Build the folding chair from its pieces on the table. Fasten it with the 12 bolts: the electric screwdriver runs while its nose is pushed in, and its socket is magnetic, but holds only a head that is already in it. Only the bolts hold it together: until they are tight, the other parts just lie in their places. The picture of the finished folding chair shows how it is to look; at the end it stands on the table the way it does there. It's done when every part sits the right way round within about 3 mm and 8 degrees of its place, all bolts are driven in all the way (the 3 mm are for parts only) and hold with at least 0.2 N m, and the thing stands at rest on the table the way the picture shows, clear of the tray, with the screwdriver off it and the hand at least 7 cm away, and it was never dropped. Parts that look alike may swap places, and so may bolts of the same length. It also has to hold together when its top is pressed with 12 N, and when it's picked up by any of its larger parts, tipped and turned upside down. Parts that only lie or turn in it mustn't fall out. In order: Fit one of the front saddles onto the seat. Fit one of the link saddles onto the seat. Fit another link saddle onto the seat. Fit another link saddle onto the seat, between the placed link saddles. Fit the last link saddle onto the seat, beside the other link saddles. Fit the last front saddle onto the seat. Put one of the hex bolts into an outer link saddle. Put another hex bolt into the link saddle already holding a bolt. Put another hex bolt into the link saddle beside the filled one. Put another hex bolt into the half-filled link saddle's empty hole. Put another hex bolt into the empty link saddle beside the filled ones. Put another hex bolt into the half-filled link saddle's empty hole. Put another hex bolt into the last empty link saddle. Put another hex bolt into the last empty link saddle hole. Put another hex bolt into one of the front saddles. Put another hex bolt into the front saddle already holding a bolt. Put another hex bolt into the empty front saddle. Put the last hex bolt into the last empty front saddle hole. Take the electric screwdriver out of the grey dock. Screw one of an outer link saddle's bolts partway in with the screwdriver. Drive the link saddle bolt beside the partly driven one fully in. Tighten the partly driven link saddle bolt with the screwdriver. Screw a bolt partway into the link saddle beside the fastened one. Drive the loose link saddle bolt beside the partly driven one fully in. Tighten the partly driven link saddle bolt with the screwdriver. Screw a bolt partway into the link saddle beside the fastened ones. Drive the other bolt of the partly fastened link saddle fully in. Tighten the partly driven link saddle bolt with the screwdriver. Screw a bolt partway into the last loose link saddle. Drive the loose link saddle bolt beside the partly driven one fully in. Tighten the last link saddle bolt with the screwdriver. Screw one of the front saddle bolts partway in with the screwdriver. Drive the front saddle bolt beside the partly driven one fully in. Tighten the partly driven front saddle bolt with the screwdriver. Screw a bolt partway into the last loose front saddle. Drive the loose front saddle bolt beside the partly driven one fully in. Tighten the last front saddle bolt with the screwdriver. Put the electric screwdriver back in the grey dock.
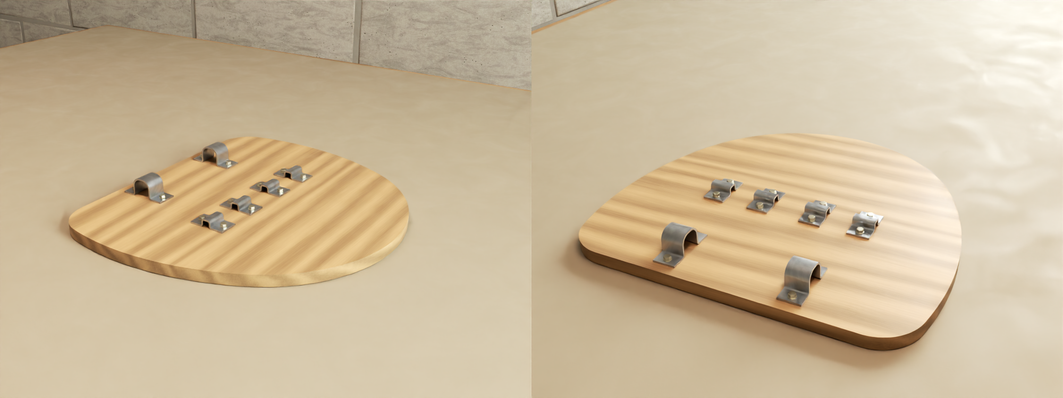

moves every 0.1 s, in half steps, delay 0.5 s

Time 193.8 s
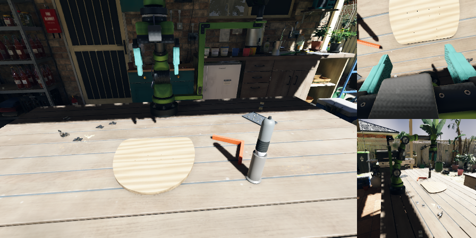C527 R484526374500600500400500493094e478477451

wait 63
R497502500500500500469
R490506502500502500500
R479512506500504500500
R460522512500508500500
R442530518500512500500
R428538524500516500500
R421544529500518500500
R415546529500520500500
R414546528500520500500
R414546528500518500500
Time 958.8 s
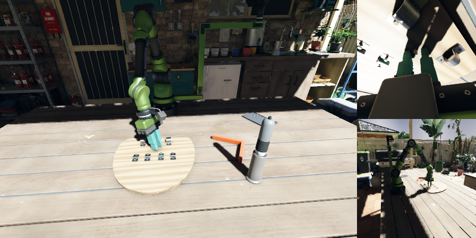C527 R476600382522597487552500585028e468483437

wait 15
R500498500498498499500
R500494500495498493503
R500492500489498479500e467500511
R500490500478498462500
R500490500471498451500
R500492500467498447497
R500494500465496443500e388550506
R497494500465496440500e399566491
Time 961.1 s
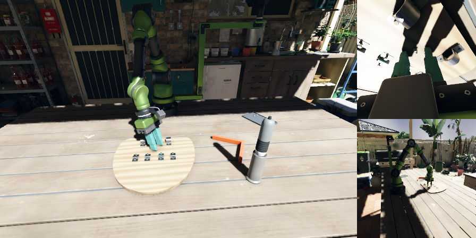C527 R476599382529594483551500586028e465483439

R494496500465496443500e411576483
R493498502472498456500e436564481
R496498502483500474500
R499500502492500488500e485520492
R500500500
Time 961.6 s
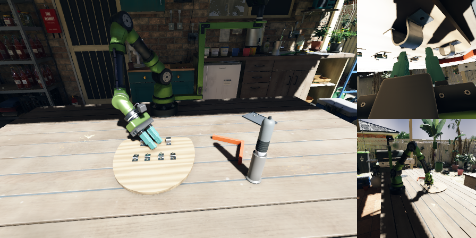C527 R476597382573556460549500587028e437493441

hold
R500500500500500500503
hold
hold
hold
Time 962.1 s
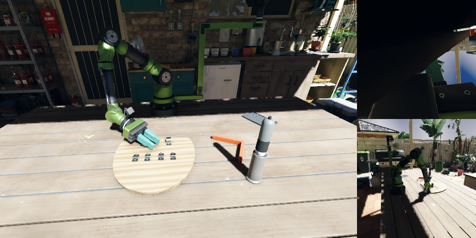C527 R476597383581537455548501588028e427504438

R500500500502500501497
hold
hold
hold
hold
hold
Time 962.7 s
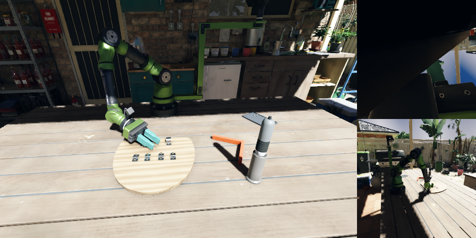C527 R476597383581537455548501588031e427503438

hold
R500500500500500500503
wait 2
R500502500
R500504500500500500497e505502491
R500506500
R502504501503500500500e511500488
R500504500503500500497
hold
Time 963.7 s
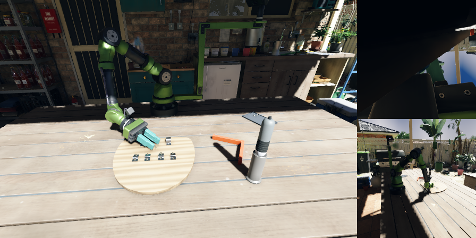C527 R476597383581538455548501588031e428503438

hold
hold
hold
hold
hold
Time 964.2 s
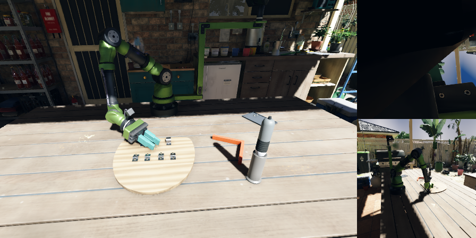C527 R476598383581538455548500588026e429503436

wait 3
R500500500500500500493
hold
hold
R500500500500500500504
hold
R500500500500500500493
hold
hold
R500500500500500500504
R500500500500500500504
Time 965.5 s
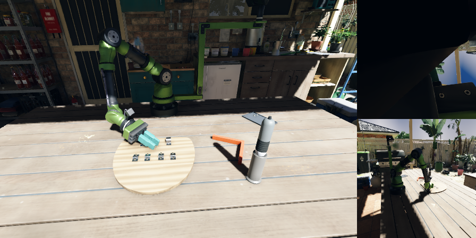C527 R476598383581538455548500588020e429503436

R500500500500500500504
R500500500500500500504
hold
R502502501500500500497
R500502500500500500497
hold
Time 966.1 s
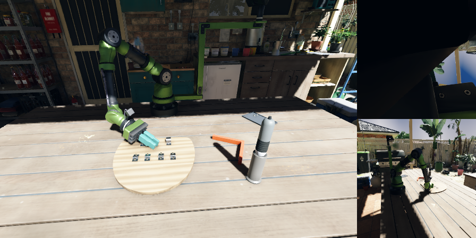C527 R476598383581538455548500588014e429503436

R500500500
hold
R500500500500500500497
hold
hold
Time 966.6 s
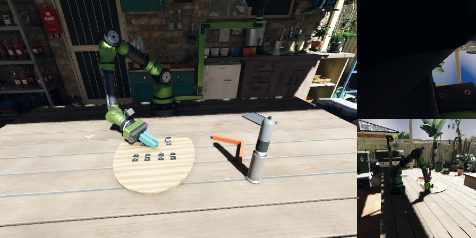C527 R476598383581538455548500588006e429503436

hold
hold
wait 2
R500498500
R500494500500500503500
R500488500503500505500e530474497
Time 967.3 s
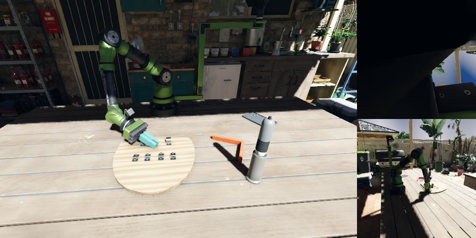C527 R476598383581538455548500588006e429503436

R500480500506502511500
R499472502508498518500
R496474505511484523500
R493478508512468529500
R491488513512450535500
R488494519510436540500
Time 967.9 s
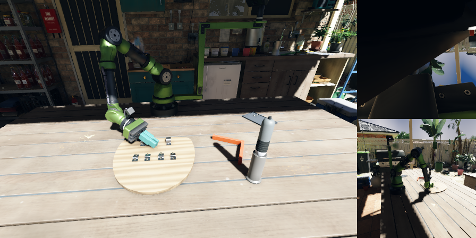C527 R476596383580541456548500588006e434499436

R484498521506430545500
R481500521502428547500
R480502523494426546500
R480502523487424545500
R482504521481426542500
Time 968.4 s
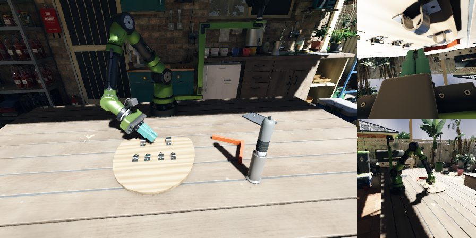C527 R474591385574565482522501598006e448489436

R481502521477426538500
R482502521474424533500
R480502520473422527500
R477502520473422519500
R476502521474422512500
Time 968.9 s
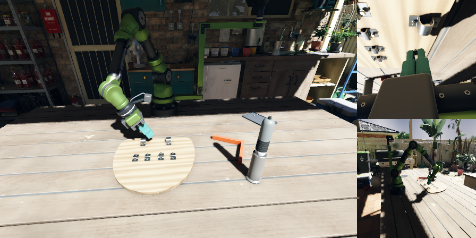C527 R469591391539591518455501589006e461485436

R477504520476426509500
R483508517482436505500
R489516512487456502500
R493522508492476501500
R497524503497490500500
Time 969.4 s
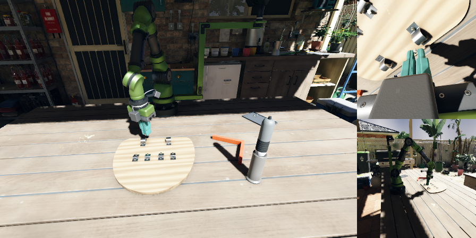C527 R463591396504600507407501538006e467478448

R500522500
R500516500
R500508500
hold
hold
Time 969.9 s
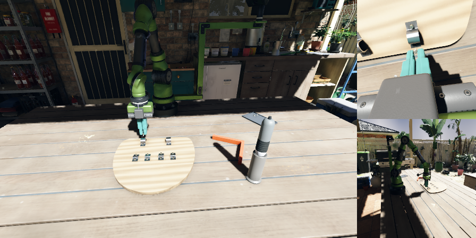C527 R460595399500600494400500495006e466477450

hold
hold
hold
hold
hold
